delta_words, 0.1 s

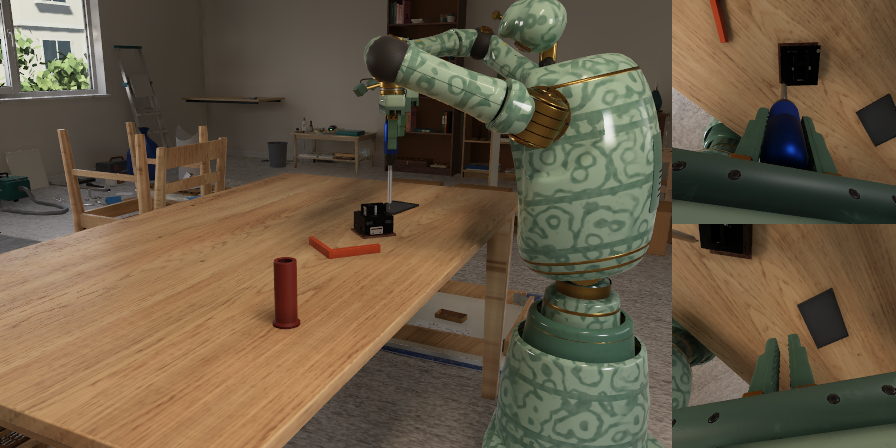R 173 178 1732, 1 100 0, -64 0 77, 11. L 137 188 1544, -1 100 0, -7 -1 100, 34. Base. Camera 427, 0 25 97, 100 0 0

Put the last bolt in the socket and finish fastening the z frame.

R right 0 L down 7 close 34 B500500500
